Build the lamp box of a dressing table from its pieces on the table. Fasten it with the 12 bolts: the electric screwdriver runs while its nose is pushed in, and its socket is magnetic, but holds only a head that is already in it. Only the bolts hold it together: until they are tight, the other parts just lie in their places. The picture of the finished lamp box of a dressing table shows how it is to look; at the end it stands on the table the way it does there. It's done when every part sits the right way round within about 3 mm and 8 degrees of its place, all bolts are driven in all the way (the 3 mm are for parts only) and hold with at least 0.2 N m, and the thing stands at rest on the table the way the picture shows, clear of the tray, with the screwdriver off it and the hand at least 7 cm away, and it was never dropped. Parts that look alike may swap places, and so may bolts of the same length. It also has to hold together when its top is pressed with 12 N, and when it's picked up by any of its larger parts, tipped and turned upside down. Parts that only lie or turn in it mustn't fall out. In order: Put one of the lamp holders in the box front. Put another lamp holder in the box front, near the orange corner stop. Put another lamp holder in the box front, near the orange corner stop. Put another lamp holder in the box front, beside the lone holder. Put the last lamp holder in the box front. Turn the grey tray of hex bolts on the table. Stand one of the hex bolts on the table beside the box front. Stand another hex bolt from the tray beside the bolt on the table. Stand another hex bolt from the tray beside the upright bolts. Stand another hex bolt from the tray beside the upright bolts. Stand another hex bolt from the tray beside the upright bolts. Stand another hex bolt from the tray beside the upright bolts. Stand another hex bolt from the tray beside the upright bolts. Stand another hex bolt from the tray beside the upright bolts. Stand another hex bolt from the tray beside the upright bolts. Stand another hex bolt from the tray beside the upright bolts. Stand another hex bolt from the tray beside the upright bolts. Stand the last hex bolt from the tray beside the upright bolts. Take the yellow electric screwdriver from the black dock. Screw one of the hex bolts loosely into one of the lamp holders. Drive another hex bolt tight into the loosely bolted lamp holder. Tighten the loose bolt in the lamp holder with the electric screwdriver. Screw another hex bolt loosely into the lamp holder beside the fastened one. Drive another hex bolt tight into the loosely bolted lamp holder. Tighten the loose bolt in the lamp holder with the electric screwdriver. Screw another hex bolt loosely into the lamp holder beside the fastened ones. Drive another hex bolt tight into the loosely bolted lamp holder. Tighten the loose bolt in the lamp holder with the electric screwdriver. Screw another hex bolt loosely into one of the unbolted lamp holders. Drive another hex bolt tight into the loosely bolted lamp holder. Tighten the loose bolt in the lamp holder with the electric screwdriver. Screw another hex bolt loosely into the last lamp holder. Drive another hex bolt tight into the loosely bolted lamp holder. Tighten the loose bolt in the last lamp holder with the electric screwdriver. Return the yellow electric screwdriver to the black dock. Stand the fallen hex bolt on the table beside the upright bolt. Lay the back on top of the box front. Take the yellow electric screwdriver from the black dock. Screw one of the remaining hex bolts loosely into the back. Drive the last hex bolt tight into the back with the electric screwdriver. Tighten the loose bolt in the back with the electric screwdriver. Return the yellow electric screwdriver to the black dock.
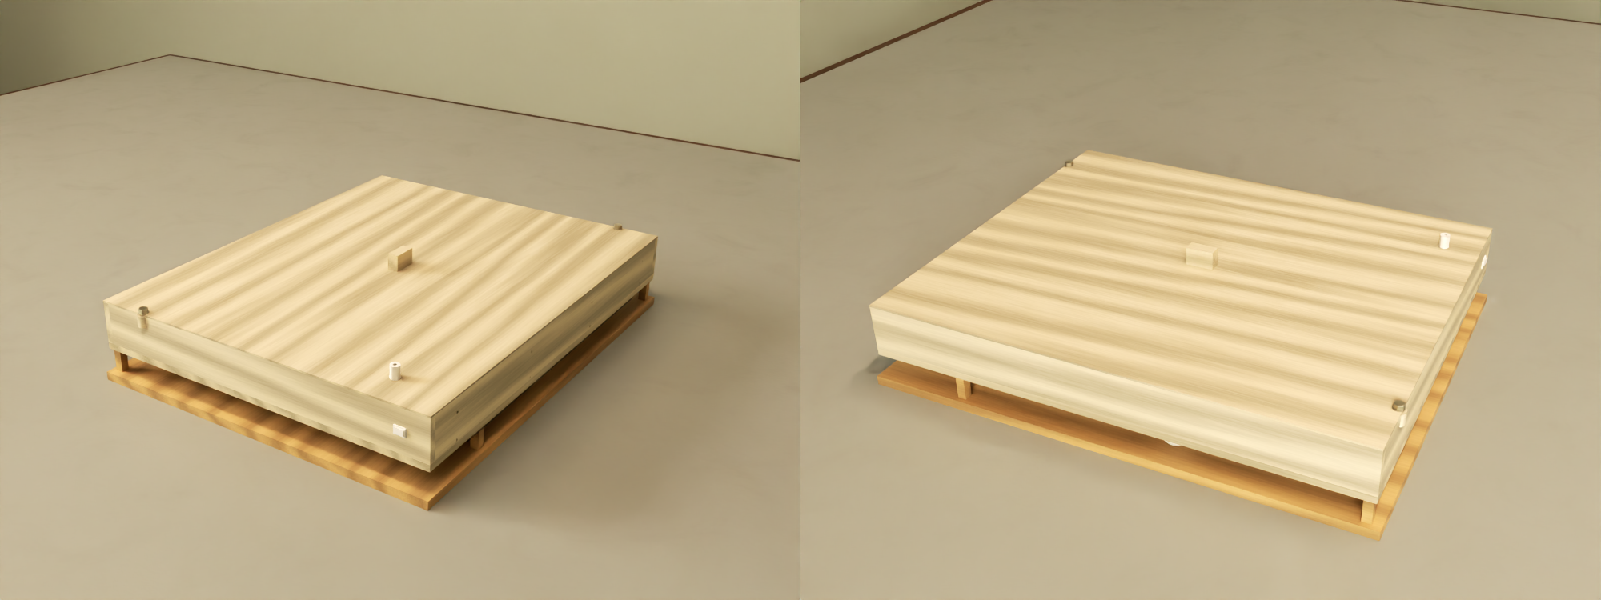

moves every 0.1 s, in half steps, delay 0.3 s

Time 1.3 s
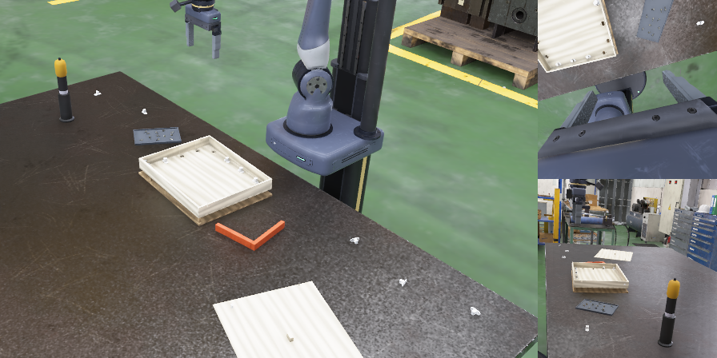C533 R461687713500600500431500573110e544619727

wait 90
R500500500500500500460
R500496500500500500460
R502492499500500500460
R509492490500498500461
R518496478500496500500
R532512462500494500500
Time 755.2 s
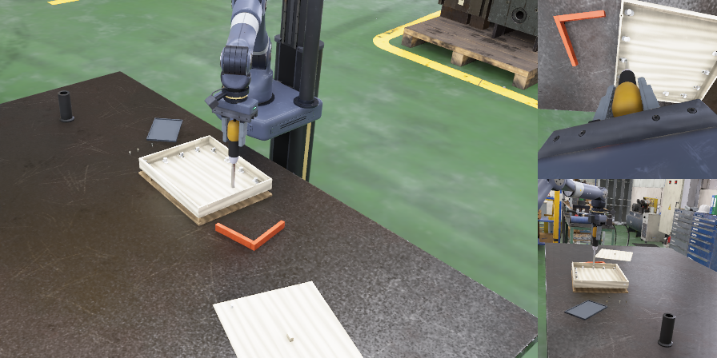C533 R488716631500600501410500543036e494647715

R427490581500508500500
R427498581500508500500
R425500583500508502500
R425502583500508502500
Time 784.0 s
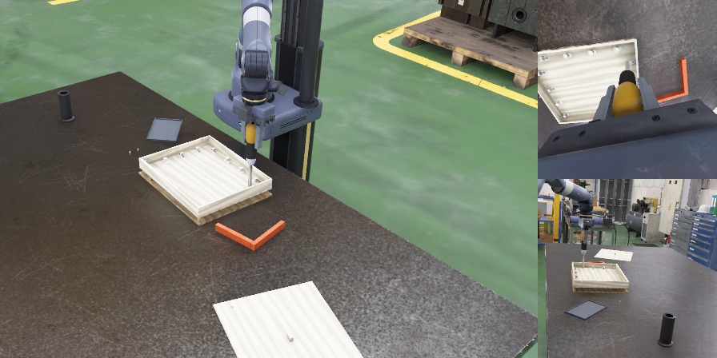C533 R501724640500600499576500435036e500640722

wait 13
R500496502
R500492502
R500480502
R499464504
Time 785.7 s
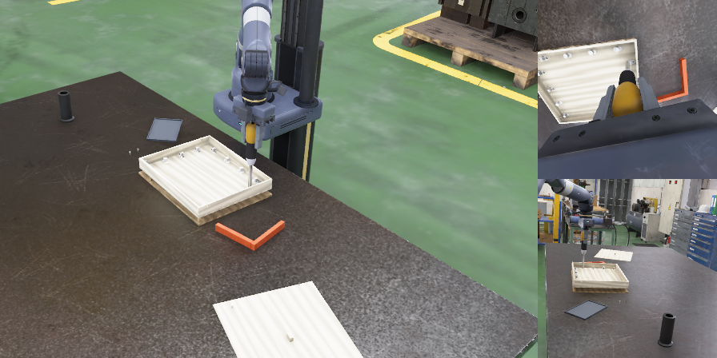C533 R501724640500600499576500435036e500640722

R494448507
R482442514500506500500
R454448530500516500500
R427460548500524500500
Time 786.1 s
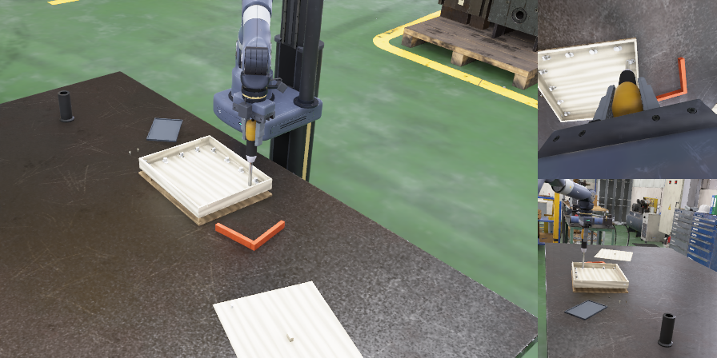C533 R501720640500600500576500435036e500640722

R415476556500528500500
R414488557500530500500
R414498557500530500500
R412500559500530500500
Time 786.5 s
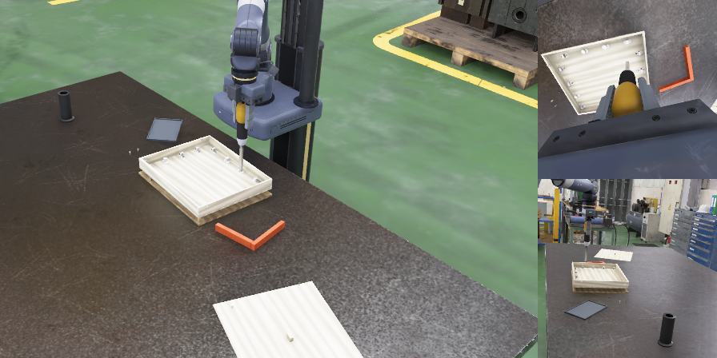C533 R492710646500600500569500427036e496635729

R414502557500530500500
R414504557502530500500
R412506557501530502500
R413506555500530502500
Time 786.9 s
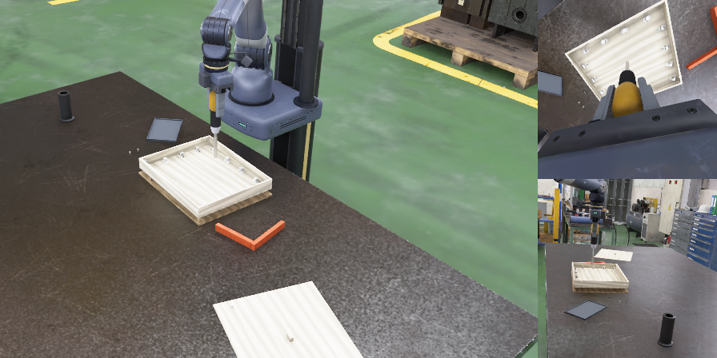C533 R473709658501600499551499414036e490630739

R412506557500530500500
R412504559500530500500
R414506557500530500500
R415508556500528502500
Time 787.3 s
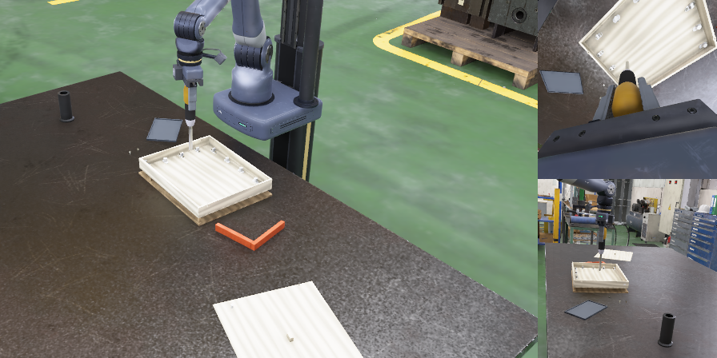C533 R454711670500600500530500404036e485627745

R415512556501528502500
R419516555502528500500
R426522550500528500500
R434526542500524500500
